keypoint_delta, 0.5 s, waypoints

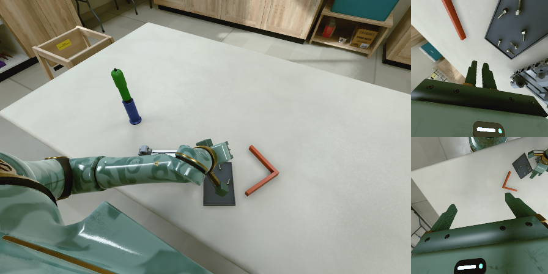R 309 137 95, 0 100 1, -87 0 50, 110. L 44 514 341, 37 69 62, -87 49 -3, 13. Base. Camera 604, 0 79 61, 100 0 0

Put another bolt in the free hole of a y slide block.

R500500500 L553506502391524469399556478 B500500500
